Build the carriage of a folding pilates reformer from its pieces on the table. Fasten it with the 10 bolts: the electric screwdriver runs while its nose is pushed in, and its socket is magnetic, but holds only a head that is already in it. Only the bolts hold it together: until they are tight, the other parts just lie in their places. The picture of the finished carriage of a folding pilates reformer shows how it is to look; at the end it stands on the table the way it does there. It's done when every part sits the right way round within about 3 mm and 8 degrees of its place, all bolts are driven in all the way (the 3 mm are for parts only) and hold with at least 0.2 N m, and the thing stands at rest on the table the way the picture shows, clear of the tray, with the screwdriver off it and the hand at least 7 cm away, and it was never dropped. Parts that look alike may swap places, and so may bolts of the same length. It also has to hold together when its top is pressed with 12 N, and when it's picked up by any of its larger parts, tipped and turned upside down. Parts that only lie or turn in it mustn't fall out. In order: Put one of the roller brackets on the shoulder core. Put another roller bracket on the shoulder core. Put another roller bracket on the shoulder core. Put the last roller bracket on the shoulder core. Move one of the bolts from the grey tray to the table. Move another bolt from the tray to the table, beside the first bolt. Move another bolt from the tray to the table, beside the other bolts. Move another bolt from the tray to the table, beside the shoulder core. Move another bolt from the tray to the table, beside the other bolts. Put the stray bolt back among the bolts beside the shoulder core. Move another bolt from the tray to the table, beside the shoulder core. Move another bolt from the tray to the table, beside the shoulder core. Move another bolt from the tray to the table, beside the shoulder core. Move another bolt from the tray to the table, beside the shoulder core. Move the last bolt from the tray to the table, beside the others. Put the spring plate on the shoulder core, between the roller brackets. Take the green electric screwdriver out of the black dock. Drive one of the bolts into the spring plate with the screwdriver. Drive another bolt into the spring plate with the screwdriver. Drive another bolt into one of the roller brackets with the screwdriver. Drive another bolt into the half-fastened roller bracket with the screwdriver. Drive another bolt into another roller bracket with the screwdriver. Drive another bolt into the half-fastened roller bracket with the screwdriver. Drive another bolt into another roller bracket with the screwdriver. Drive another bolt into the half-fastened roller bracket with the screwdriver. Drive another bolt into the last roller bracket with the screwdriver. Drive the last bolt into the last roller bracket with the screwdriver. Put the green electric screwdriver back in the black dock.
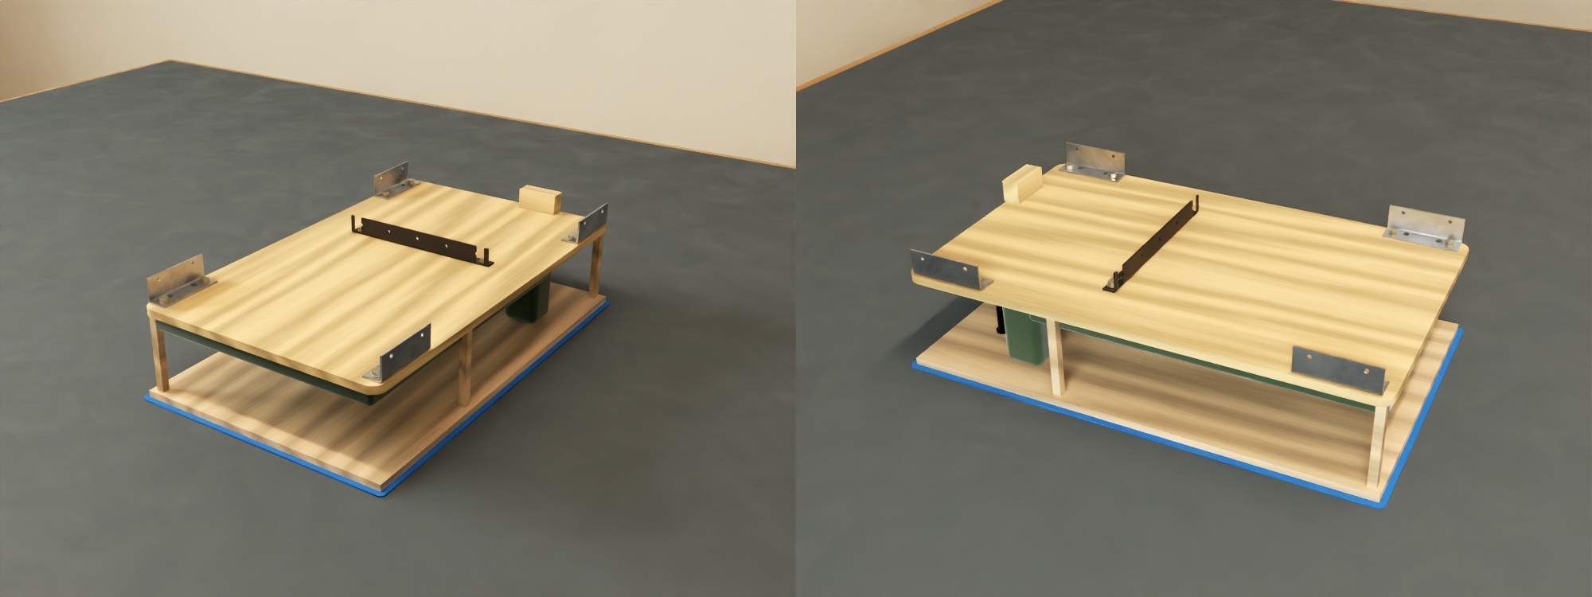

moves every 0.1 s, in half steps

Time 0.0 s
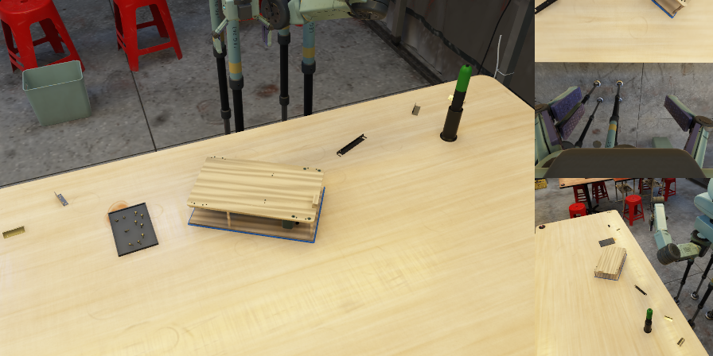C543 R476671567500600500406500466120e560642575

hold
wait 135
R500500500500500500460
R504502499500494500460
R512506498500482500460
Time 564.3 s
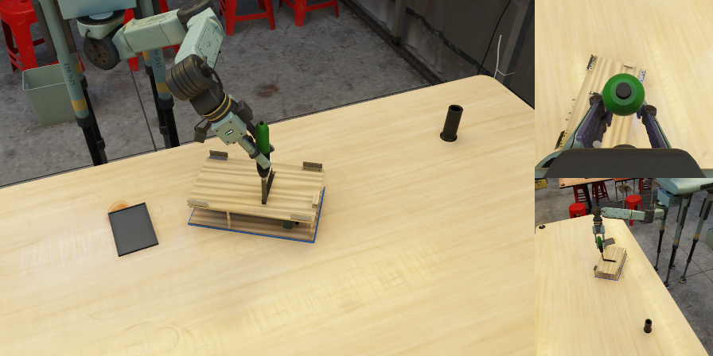C543 R489682468554584505509500400030e451645554

R500502500500474502500
R502500500500470502500
R500500500500470500500
R500500500500472500500
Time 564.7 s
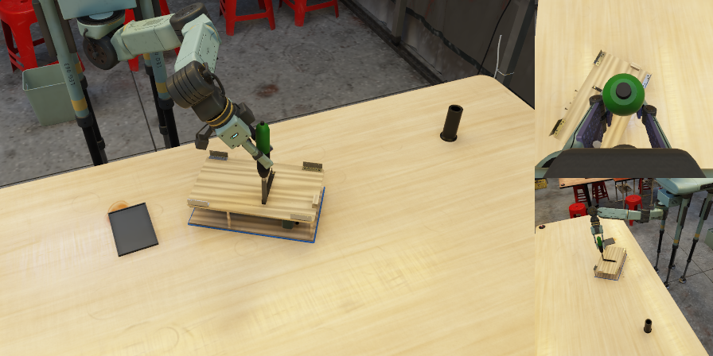C543 R489682468552584516528500404030e447646546

R500500500500472500500
R500500500500470500500
R500500500500476500500
R500500500500488500500
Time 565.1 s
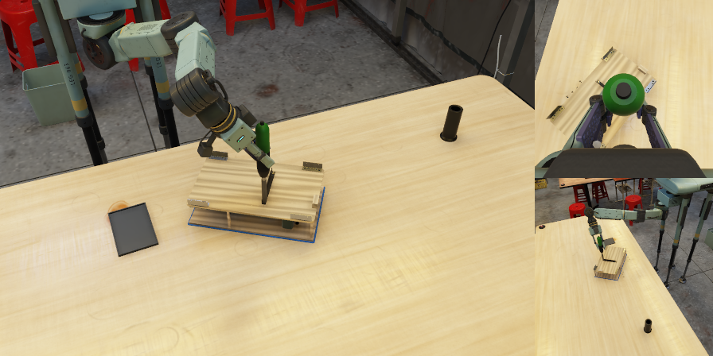C543 R489682468548584526546501411030e443648539

hold
hold
hold
hold
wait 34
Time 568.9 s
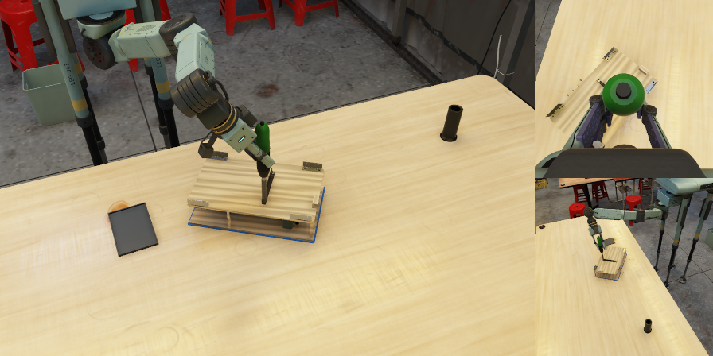C543 R489682468548584526548501412030e443648538

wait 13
R498498500
R498496500
hold
hold
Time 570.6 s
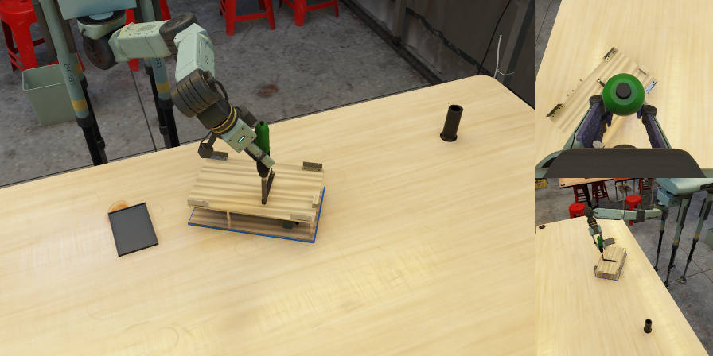C543 R489682468548584526547500412030e443648539

R498494500
hold
hold
hold
hold
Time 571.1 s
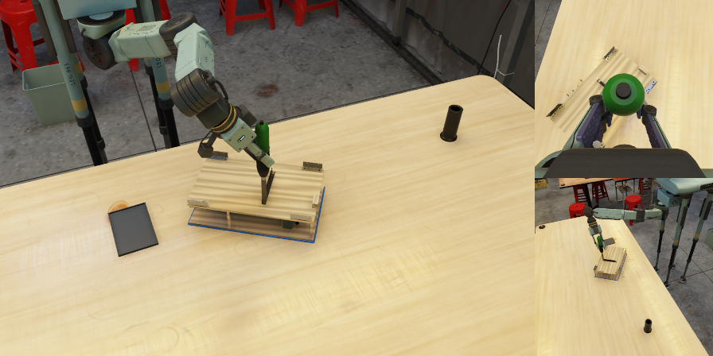C543 R489681468548584526548500412030e443647539

hold
hold
hold
hold
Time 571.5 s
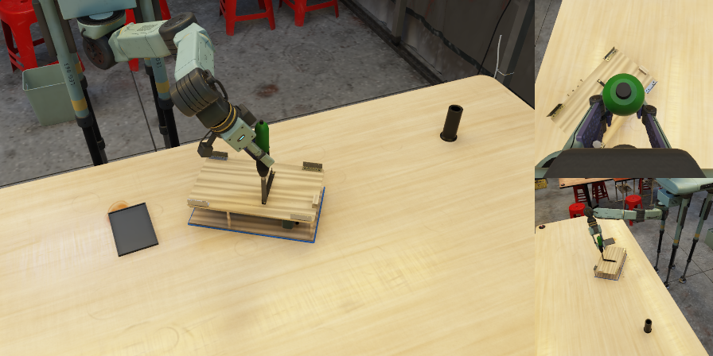C543 R489681468548584526548500412030e442647539

hold
hold
R500498500
R500496500
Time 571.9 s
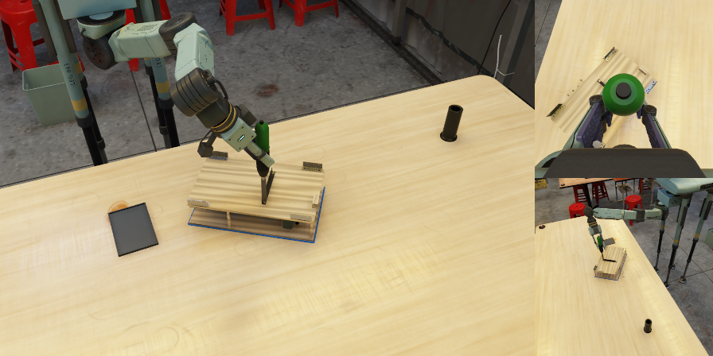C543 R489681468548584526548501412030e442647538

R500494500
R500492500
hold
R498494500
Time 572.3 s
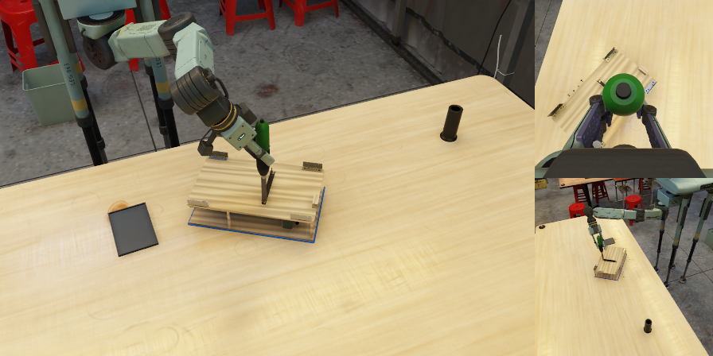C543 R489680468547584526548501412030e442647538

R498496500500504500500
R498496500500512500500
R500496502500520500500
R500498502500528500500
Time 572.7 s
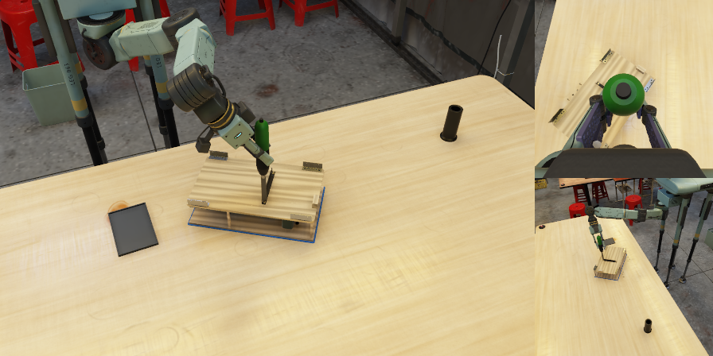C543 R489680468550584521538501408030e444646541

R500498502500534500500
R500498502500536500500
R500498502500536502500
R500498500500536502500
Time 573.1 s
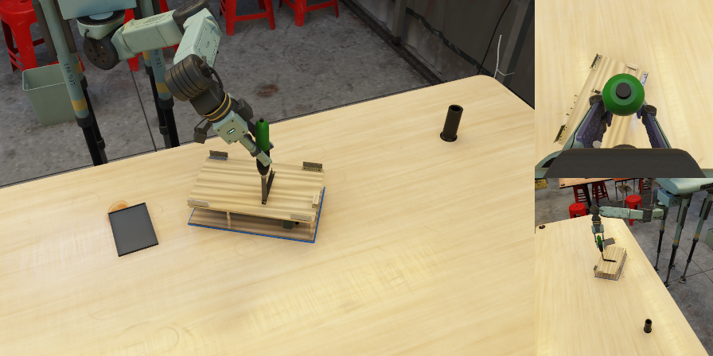C543 R489680468554584507513500401030e449644551

R500498498500536500500
R500496498500536500500e521504541
R500498500500536500500
R500498502500536502500
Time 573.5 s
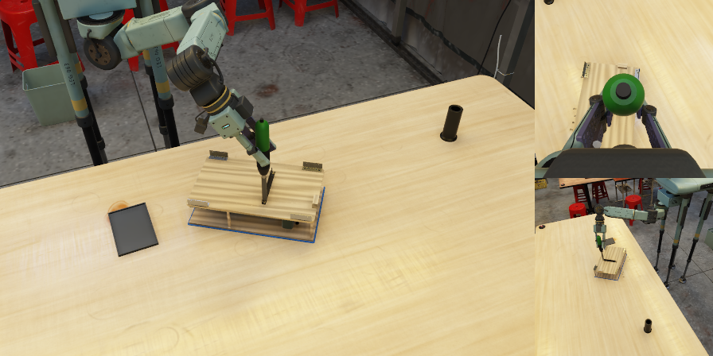C543 R489680468554584493487501401030e454644560

R500500502500536502500
R500498500498536500500
R500498500498536500500
R500498502500536500500
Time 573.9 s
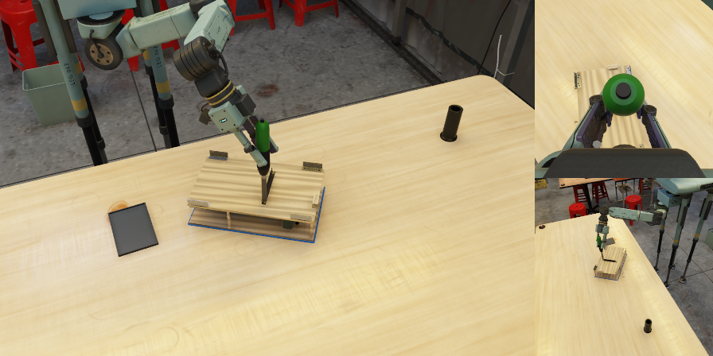C543 R490680468550584479462500407030e457645568

R500498502500536500500
R500500500500536500500
R500500500500530500500
R500500500500520500500
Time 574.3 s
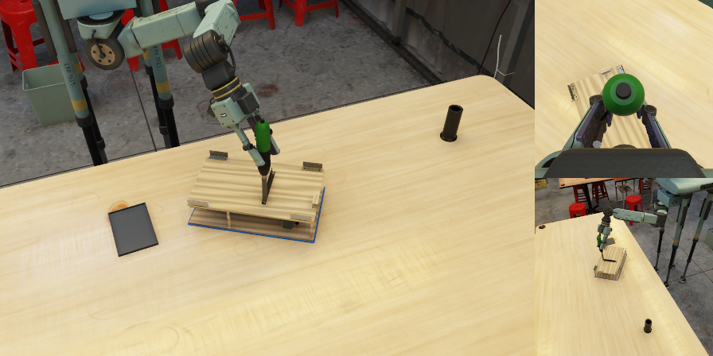C543 R490680468544584468442500419030e460648575

R498500500500512500500
R498502500500508500500
hold
hold
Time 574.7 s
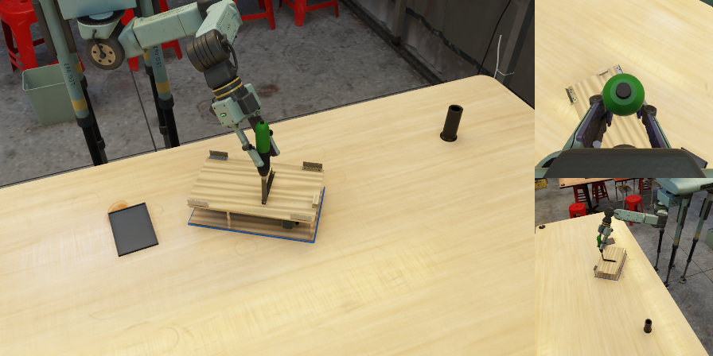C543 R489681468543584466438500422030e461649577

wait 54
R500496502
R498494502
R498492500
R498490500
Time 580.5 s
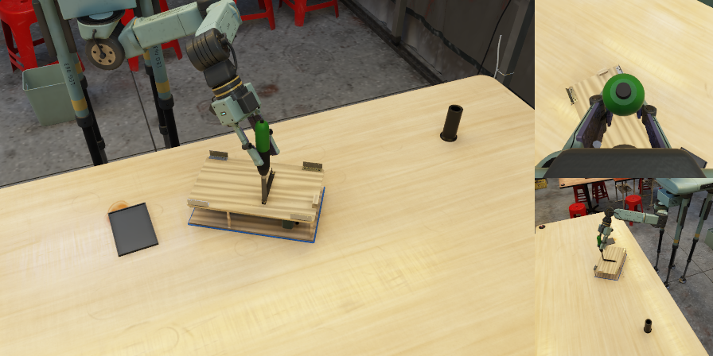C543 R489680468543584466438500421030e461649577

R500490500
R500490500500494500500
R500490500500488500500
R500490500500486500500
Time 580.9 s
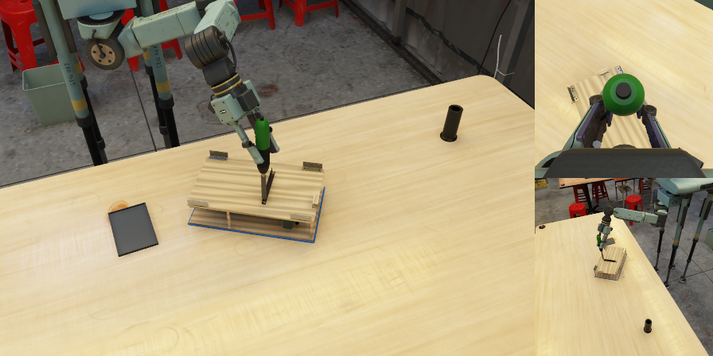C543 R489678468544584468441500419030e460647575

R500488500500484500500
R500490500500484500500e495500483
R498492500500482498500e499508480
R500496500500482498500
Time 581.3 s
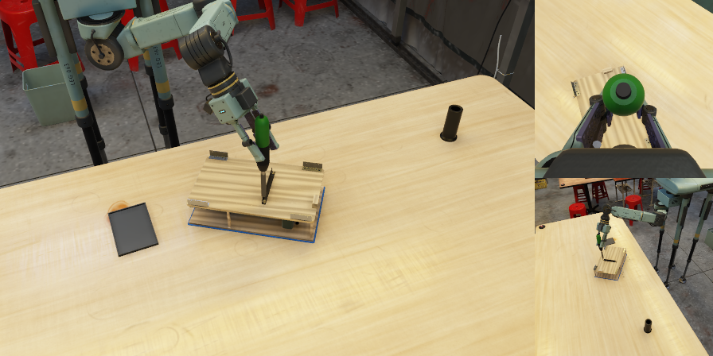C543 R489677468547584473451500413030e459647572

R500494500500482500500e496504478
R498494502500482500500
R498494502500482500500
R500494500500482500500
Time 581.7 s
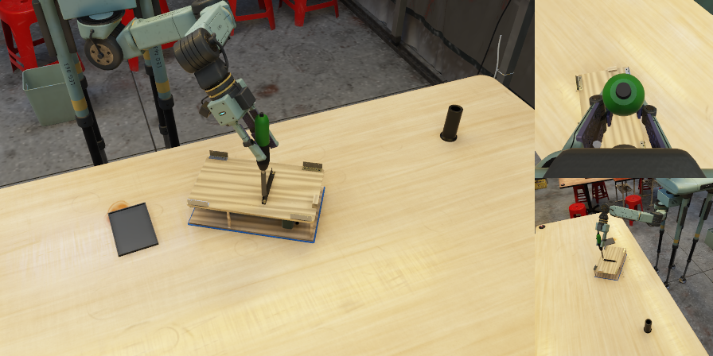C543 R489676468550584480463500407030e458647568

R500494500500484500500
R500496500500490500500
hold
hold
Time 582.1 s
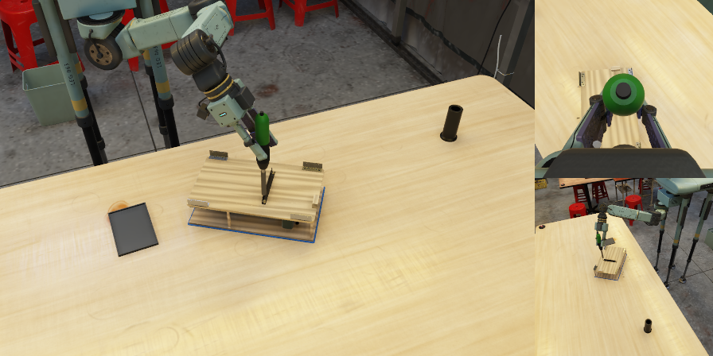C543 R490675468552584484470500405030e457646565

R500498502
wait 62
R500500500500504500500
R500504500500512500500
R500506500500520500500
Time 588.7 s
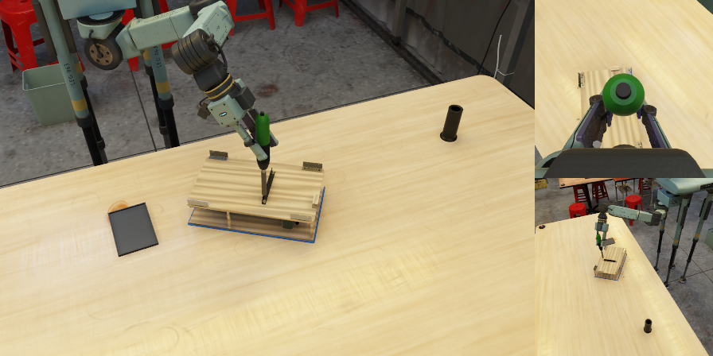C543 R490676468551584482466500406030e457647567

R498504500500522500500
R498504502500522500500
R498506502500522500500
R500506502500522500500
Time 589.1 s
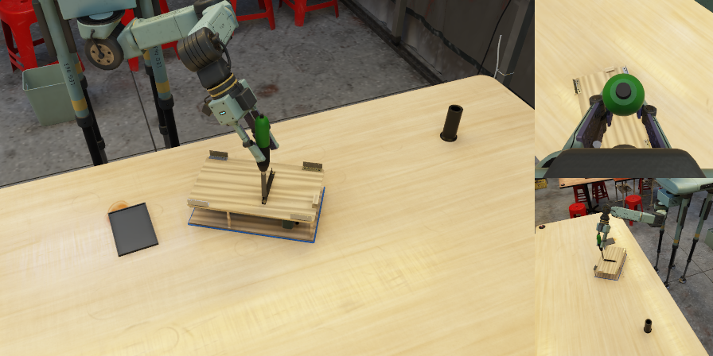C543 R490677468548584474452500412030e460649572

R500506500500522500500
R500506500500518500500
R500504500498512500500
R500504500500508500500
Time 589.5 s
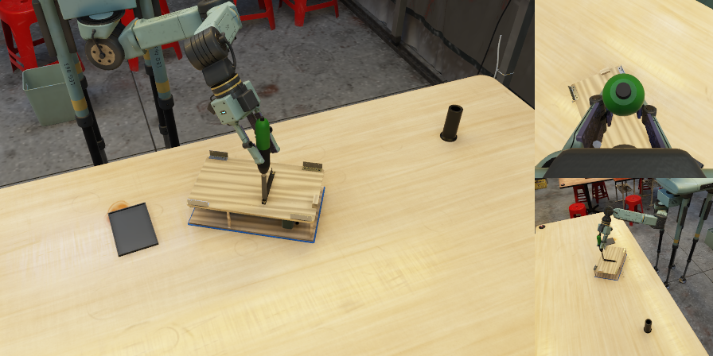C543 R490679468544584468441500419030e461651575

R500504500500506500500
R500504500500506500500
R498502500500506500500
R498502500500506500500
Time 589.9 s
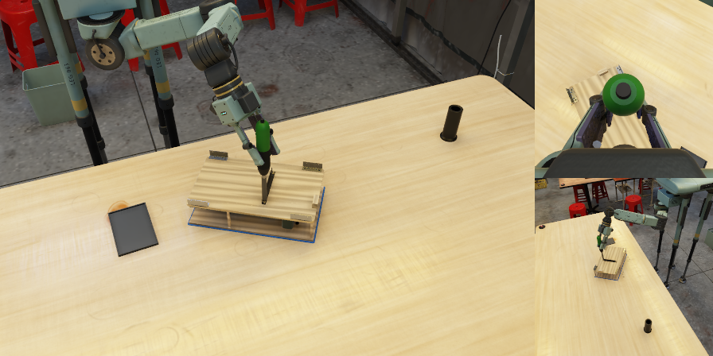C543 R490680468542584466437500422030e462652576

hold
R498504500
R500506498
hold
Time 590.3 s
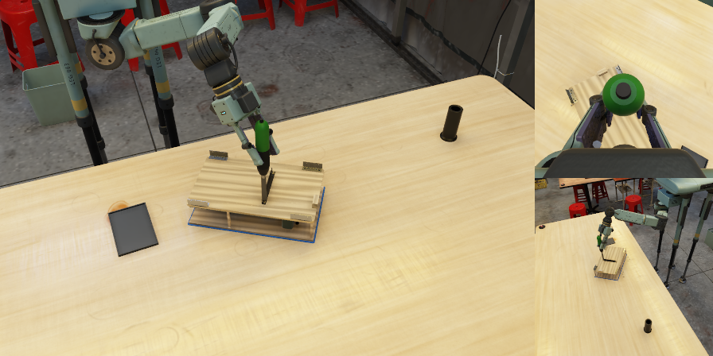C543 R489680468542584465436500423030e462652576

R500508498
hold
R500508500
R500508500
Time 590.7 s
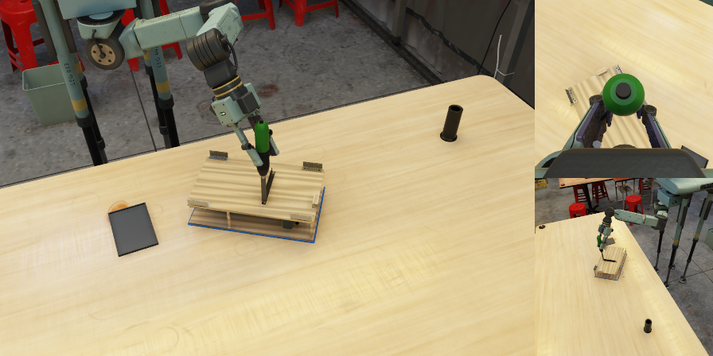C543 R489680468542584465436500423030e462652576

R500510502
R500510500500496500500
R500510500502488500500
R502508500502482502500
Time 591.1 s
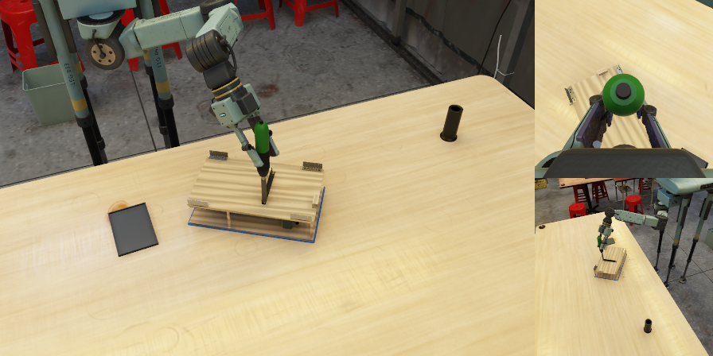C543 R489682468544583466439500421030e462652576

R502500500500480502500
R500500502500480500500
R500500500500480500500
R500500500502476500500
